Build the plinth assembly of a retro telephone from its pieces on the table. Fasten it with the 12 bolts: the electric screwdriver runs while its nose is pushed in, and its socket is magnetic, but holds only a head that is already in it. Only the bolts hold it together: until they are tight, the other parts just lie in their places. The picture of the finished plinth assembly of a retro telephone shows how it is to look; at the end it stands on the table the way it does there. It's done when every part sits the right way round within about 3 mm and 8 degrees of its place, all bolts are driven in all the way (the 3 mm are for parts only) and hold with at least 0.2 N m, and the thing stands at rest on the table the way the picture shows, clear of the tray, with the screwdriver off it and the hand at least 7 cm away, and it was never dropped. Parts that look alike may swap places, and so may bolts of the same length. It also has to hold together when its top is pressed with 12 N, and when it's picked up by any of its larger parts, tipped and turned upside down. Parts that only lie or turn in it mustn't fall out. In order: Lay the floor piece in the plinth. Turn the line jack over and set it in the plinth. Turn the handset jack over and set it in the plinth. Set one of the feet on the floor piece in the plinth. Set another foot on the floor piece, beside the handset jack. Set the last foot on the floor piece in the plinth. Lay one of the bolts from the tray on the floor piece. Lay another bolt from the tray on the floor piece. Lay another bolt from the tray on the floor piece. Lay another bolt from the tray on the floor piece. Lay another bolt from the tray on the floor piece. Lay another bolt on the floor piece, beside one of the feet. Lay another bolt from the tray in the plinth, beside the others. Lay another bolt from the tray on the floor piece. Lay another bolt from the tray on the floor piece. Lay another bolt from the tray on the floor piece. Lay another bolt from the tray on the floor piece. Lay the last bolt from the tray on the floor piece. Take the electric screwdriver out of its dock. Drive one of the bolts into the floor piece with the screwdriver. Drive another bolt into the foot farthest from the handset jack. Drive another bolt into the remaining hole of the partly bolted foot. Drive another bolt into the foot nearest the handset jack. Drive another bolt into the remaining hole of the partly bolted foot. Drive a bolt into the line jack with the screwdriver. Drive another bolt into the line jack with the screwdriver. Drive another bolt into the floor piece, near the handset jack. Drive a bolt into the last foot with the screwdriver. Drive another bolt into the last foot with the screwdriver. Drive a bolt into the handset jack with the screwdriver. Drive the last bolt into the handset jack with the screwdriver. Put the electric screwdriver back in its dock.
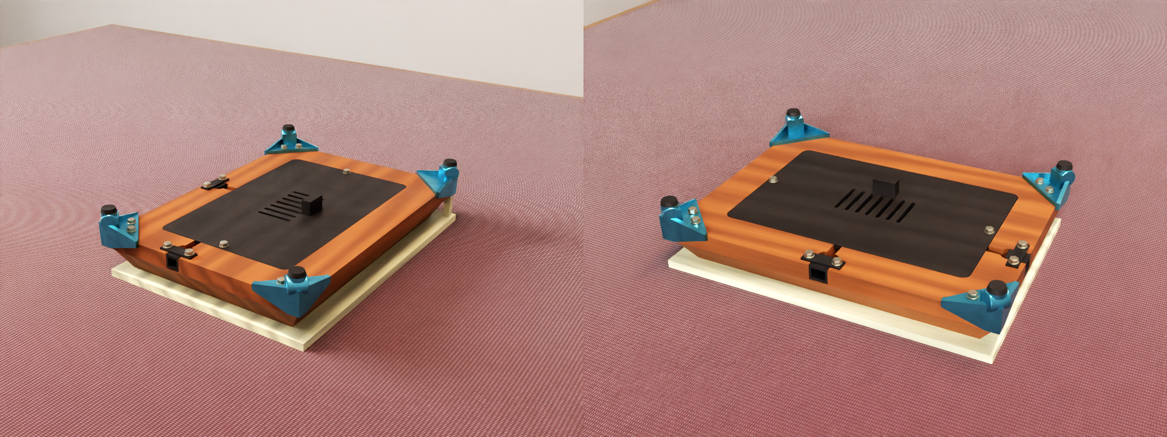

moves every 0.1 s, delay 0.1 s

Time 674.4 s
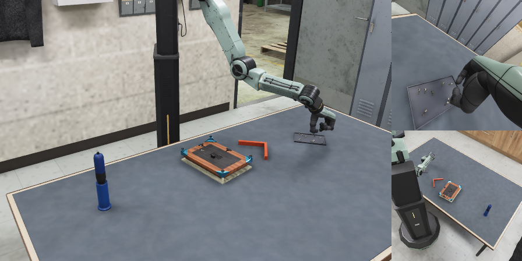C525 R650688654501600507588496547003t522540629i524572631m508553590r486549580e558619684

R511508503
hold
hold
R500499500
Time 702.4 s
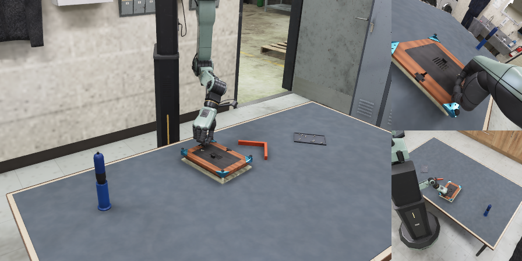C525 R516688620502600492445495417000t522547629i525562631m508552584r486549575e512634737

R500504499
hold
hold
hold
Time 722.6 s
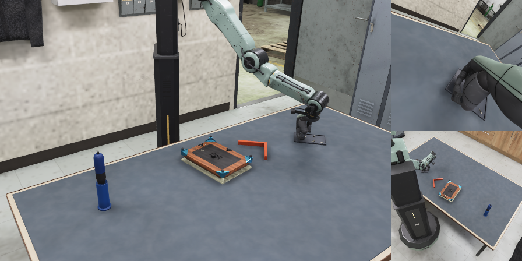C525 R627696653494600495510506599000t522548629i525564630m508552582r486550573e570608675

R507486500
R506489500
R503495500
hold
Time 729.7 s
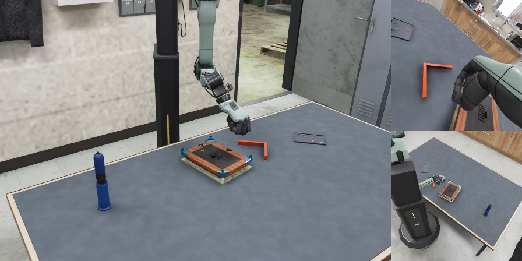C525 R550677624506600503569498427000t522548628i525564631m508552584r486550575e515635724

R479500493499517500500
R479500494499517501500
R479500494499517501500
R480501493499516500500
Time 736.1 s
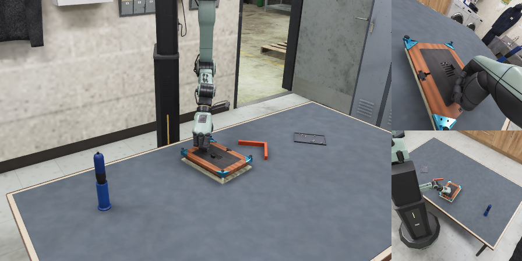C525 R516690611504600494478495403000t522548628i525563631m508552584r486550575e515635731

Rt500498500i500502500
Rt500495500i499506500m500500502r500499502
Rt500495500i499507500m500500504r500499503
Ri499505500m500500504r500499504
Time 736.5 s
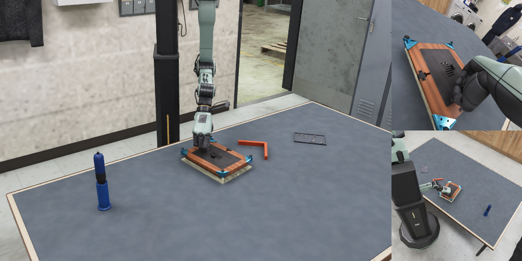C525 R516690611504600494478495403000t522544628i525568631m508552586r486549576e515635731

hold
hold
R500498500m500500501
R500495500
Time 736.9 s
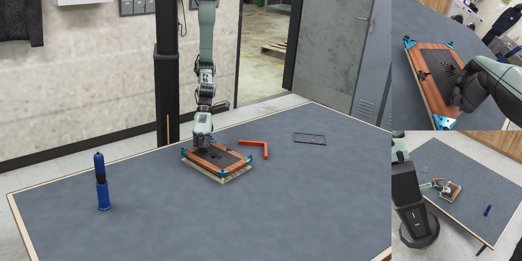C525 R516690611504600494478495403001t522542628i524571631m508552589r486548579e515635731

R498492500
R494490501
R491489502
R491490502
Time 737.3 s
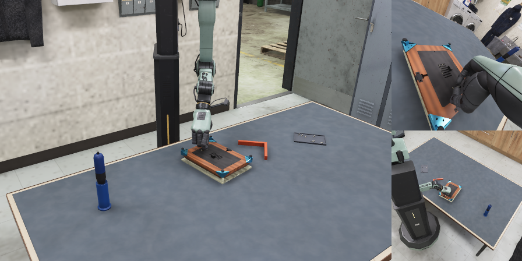C525 R514686611504600494478495403001t522541628i524571631m508552590r486548579e515635731

R492492502
hold
hold
hold
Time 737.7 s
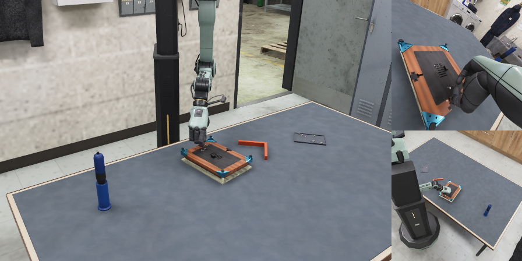C525 R511684612504600494478495403001t522541628i524571631m508552590r486548579e516634732

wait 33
R504497501500499500500t501497501i500503500
R512492503500495500500
R521489507500490499500t500497500
R529491510500485499500
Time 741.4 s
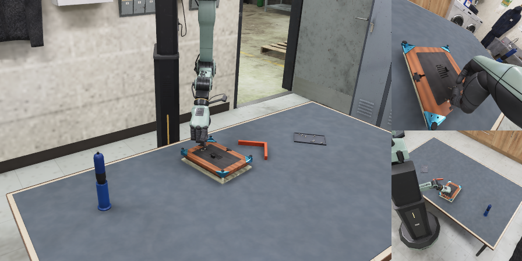C525 R514682613504600494481495402004t523539629i524574631m508552590r486548579e516634732

R534493512500482499500
R537496513500482499500
R537497512500482499500
R537498512500481499500
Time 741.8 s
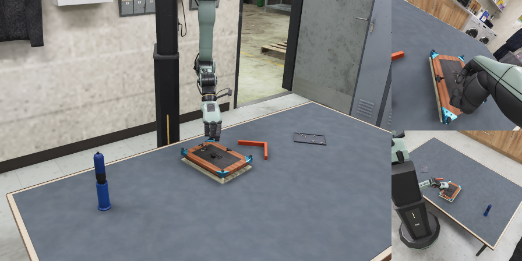C525 R528679618506600495506494400006t522538629i524574631m508552590r486548579e514634736

R538498511500481499500
R537499511500481498500
R537499511500481498500
R538499513500482498500
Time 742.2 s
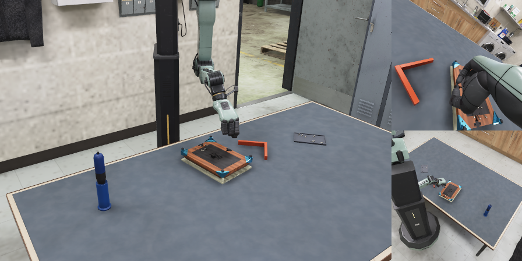C525 R544678623507600496533494406006t522538629i524574631m508552590r486548579e513634736

R539498513500482499500
R538498512500481499500
R537499512500481498500
R537500512501481498500
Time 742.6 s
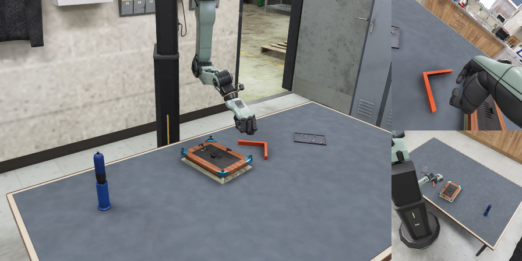C525 R561677629508600498558494419006t522538629i524574631m508552590r486548579e511634733

R538500512501481499500
R539501512500482499500
R539502512500482498500
R538503512500481498500
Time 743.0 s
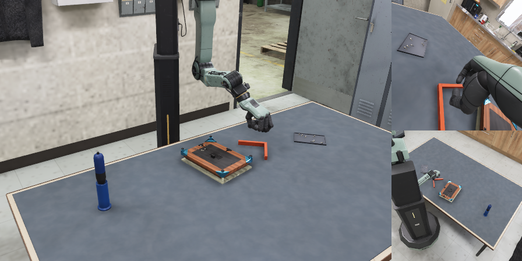C525 R577678635509600501578493438006t522538629i524574631m508552590r486548579e512635726

R537503511500481499500
R536503511501482499500
R536503512501482499500
R537504513500481498500
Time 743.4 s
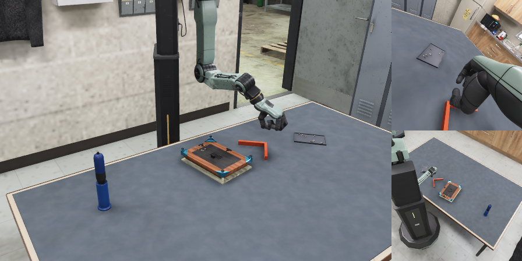C525 R593679640509600503592493462006t522538629i524574631m508552590r486548579e516635718

R538504513500481498500
R537503512500482499500
R537503512500482499500
R538503512501481499500
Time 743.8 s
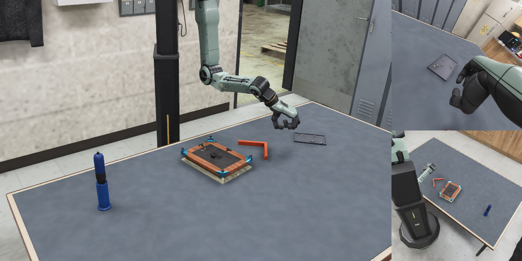C525 R609681646509599505599492490006t522538629i524574631m508552590r486548579e523635708

R538504512501481499500
R539504512500482499500
R538505512500482499500
R538506512500482499500
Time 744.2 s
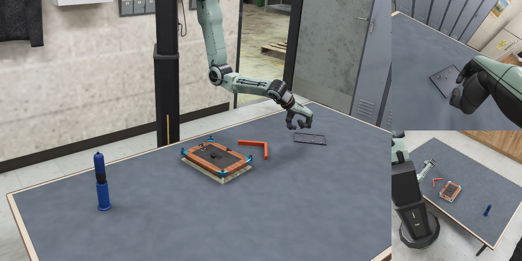C525 R626683652507599508598492518006t522538629i524574631m508552590r486548579e534631698

R538508512500482499500
R537509511500482499500
R531510509500485499500
R523511507500489499500
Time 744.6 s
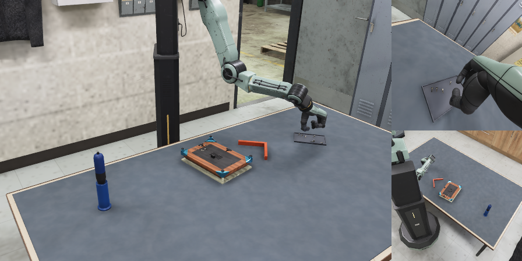C525 R642686657505599510589491544006t522538629i524574631m508552590r486548579e550624688

R513510504500493499500
R506504502
hold
R500500500500500499500
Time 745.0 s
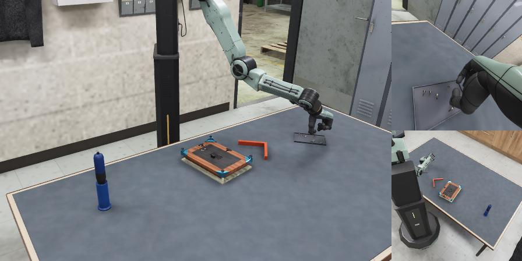C525 R648690659504599510583491555006t522538629i524574631m508552590r486548579e559619684

hold
hold
hold
hold
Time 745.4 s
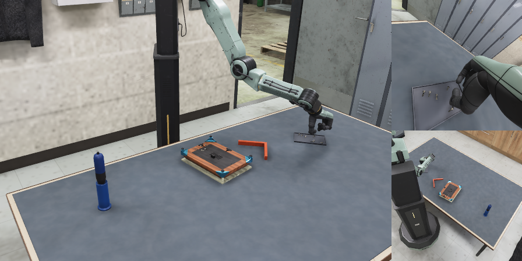C525 R649690659505599510583490555006t522538629i524574631m508552590r486548579e558619684

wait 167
R498506503
R496515508500501500500
R496518509
R498515505
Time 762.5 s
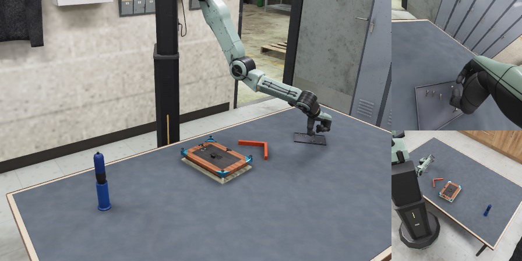C525 R647694661505599510584490554006t522538629i524574631m508552590r486548579e558620685

R499510501
R500507500
hold
R500501500
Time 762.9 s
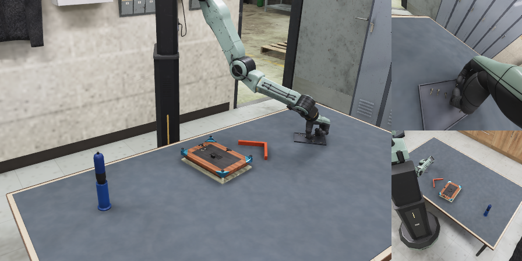C525 R647698662505599510584490554006t522538628i524574631m508552590r486548579e558620685

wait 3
Rt500502501i500498500
Rt500505501i500495500
Ri500495500
Rt500504500i500495500
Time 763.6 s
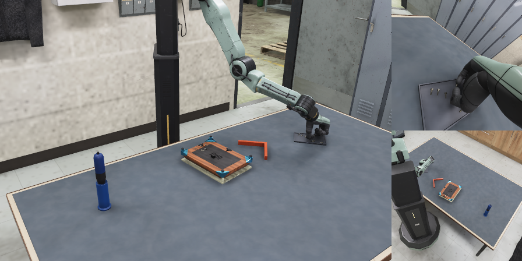C525 R647698662505599510584490554001t522542629i524571631m508552590r486548579e558620685

Ri501495500
Rt500499499i500498499m500500499
Rt500500499m500500497r500501497
Rm500500496r500500496
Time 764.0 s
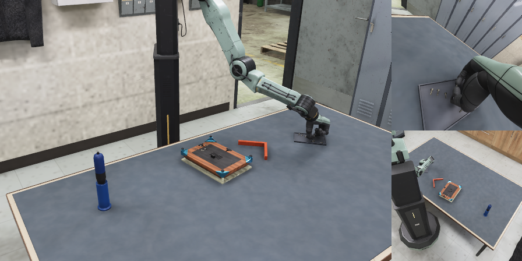C525 R647698662505599510584490554000t522542628i524568631m508552589r486548579e558620685

Rt500503499i500498499m500500496
Rm500500496r500501497
hold
Rm500500498r500501498
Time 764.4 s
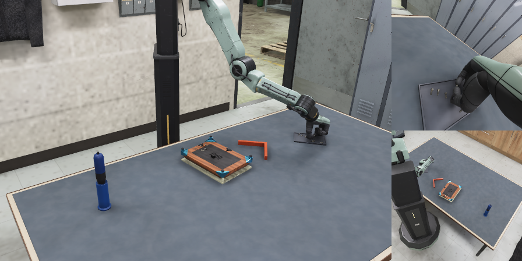C525 R647699662505599510584490554000t522542628i525568630m508552584r486549574e558620685

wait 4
R500500500
R500498500
R500496500t501502499
R500494500t501503499
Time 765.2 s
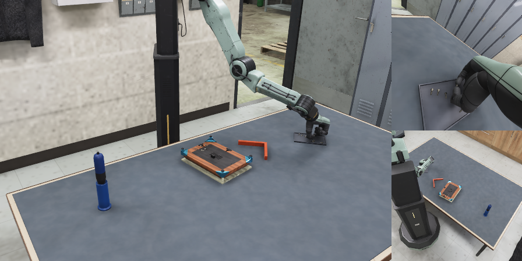C525 R647698662505599510584490554000t522542628i525568630m508552582r486550573e558620685

R500494500
R500496500
hold
hold
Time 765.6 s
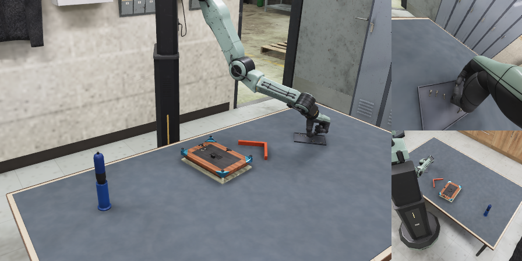C525 R647696662506599510584490554000t522542629i525568630m508552582r486550573e557620686

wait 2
R500500500500501500500
R500500499500504500500t500502499i500499500
R499499499500506500500
R499499500500508500500
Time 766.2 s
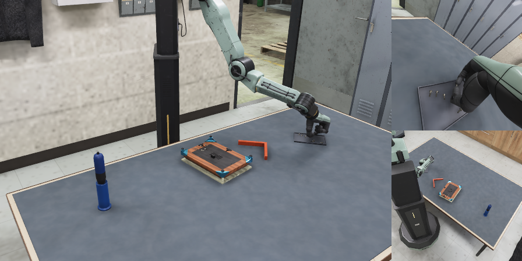C525 R647696662506599510585490551000t522542629i525568630m508552582r486550573e556621686

R499501500500510500500
R500501500500510500500r500500501
R499500500500509500500m500500501
R499500500500509500500t501502499
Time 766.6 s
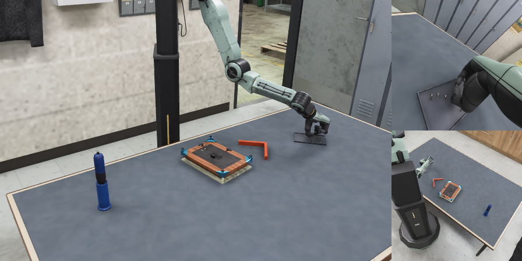C525 R647696661507599510591490539000t522542629i524568630m508552582r486550573e552624690

R499501500500510500500
R500500500500510500500
R499499499499510500500
R499499499499509500500
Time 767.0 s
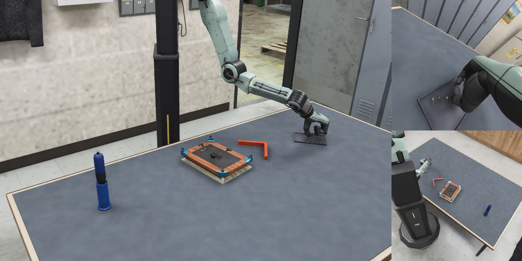C525 R647696661508599509596490525000t523542629i524568630m508552583r486550574e548627694

R499500500500509500500
R500499499500510499500
R499500500500510500500
R498500500500509500500
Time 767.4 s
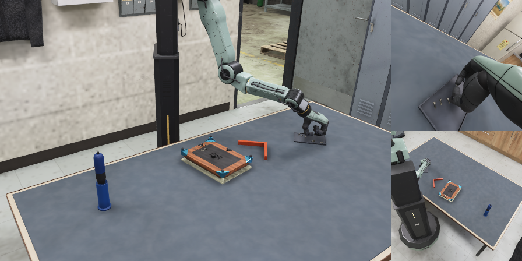C525 R647696661509599507599490511000t523542629i524568630m508552583r486550574e544629697

R499500500499509500500
R499500500500510500500
R500499499500510500500
R499500499499509500500
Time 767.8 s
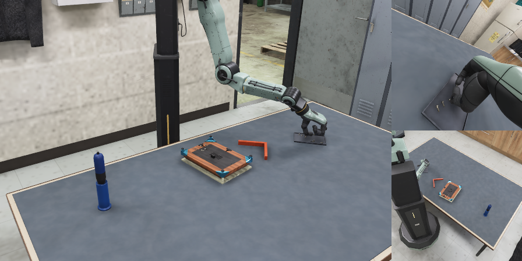C525 R647696661510599506599490496000t523542629i524568630m508552583r486550574e541630701

R499500500499509500500
R500500500500510500500
R500500500500510500500
R499500500500510500500
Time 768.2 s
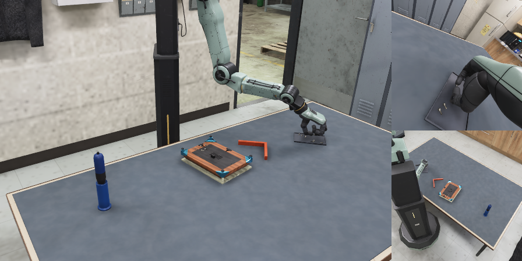C525 R646696660511599504598490481000t523542629i524568630m508552583r486550574e538631704

R499499500500509500500
R499500500499509500500
R499500499499510500500
R500500499500510500500
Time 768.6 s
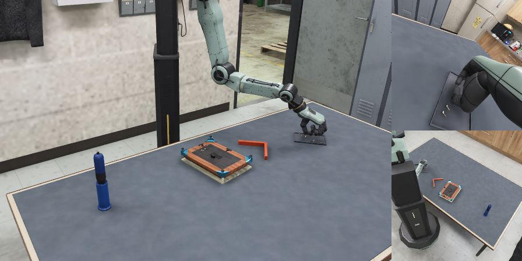C525 R646696660511599502594490467000t523542629i524568630m508552583r486550574e536632706

R500500500500509500500
R499500500500509500500
R499500500500510500500
R500500500499510500500t500502498
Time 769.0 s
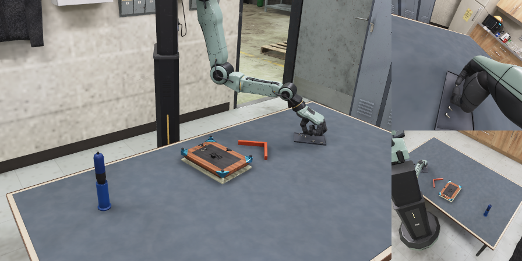C525 R646696660511599501588490454000t523542629i524568630m508552583r486550574e535633708

R500500500499509500500
R499501500500507500500
R499503500500505500500t500502499i500499500
R499505499t500501500
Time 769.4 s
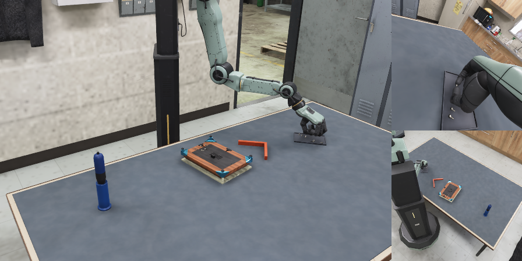C525 R646696659512599499581490442000t523542628i524568631m508552583r486550574e535633709

R499505500t500499500i500501500
R500503500
R500501500t500499500i500501500
R500496500t500498500i500502500
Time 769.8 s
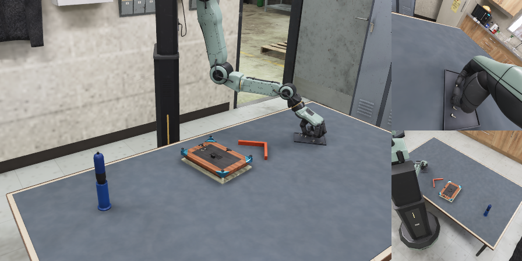C525 R646698659512599499580490441000t522541628i524569631m508552583r486550574e535633709

R500494500t500496500i499505500m500500502r500499502
R500496500i499505500m500500503r500499504
Rr500499504
Ri500502500m500500503r500500503
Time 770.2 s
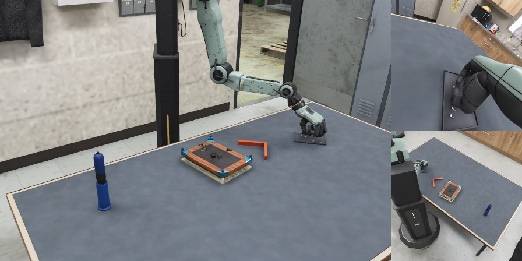C525 R646696659512599499580490441006t522538628i524573631m508552585r486549576e535633709

Rm500500503
Rr500500501
Rm500500502
hold
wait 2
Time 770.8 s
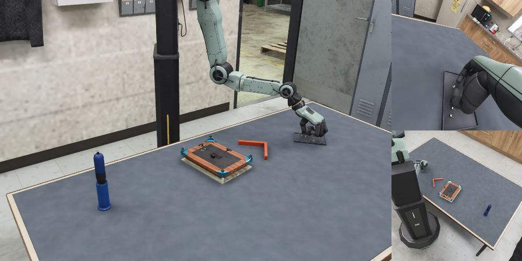C525 R646696659512599499580490441008t522537628i524575631m508552590r486549579e535633709

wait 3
R500498500
R500492500
R499488500500499500500t500502500i500497500
R500487500500496500500t500501500i500499499
R501488499500492501500t500501500i500498499m500500498r500500498
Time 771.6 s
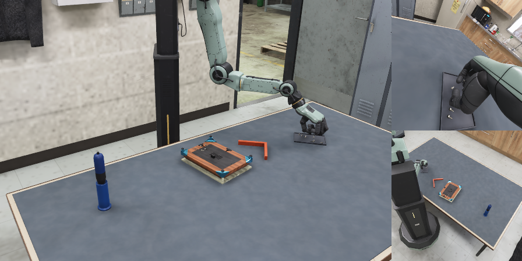C525 R646693659512599499580490441007t522538628i524575631m508552590r486549579e534633710

R502490498500487501500m500500497r500500497
R501493498501484501500t500501500m500500496r500500497
R501496498501483501500i500499500m500500497r500500497
R501496499500482501500m500500497
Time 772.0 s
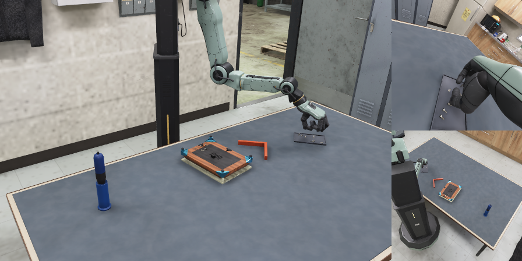C525 R646689659511599501590491456005t522539628i524573630m508552587r486549576e535633707

R501496499500482500500t500501500i500499500
R501497499500483500500r500501499
R501498498501483501500t500501500i500499500
R502498498501482501500t500501499
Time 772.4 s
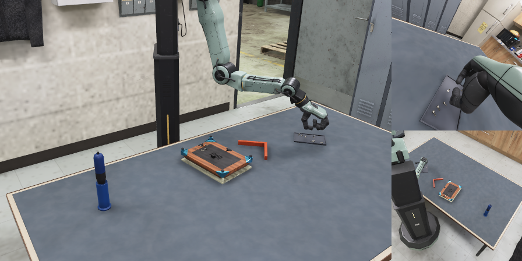C525 R646687659509600503598491482004t523539628i524572630m508552584r486549574e539631703

R502499499500482501500i500499500
R501500499500483501500t500501500
R501500499501483501500t500501500
R501501498501483501500t500500501i500501501m500499504r500499506
